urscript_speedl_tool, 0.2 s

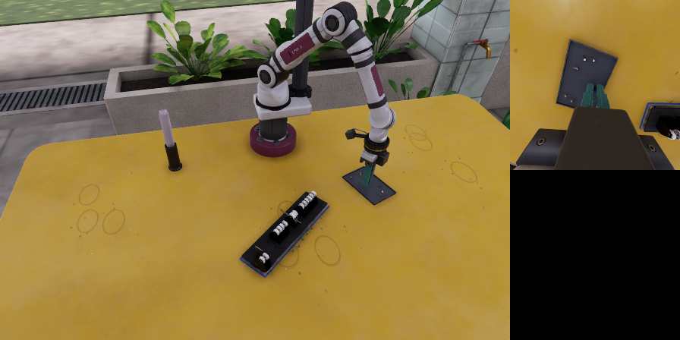R 334 824 829, 1 100 1, -70 1 -72, 6. Camera 860, -2 68 73, 100 2 0

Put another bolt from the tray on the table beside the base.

speedl(in_tool([0.018, 0.107, -0.011, -0.01, -0.03, 1.58]), a=5)
rq_move(238)
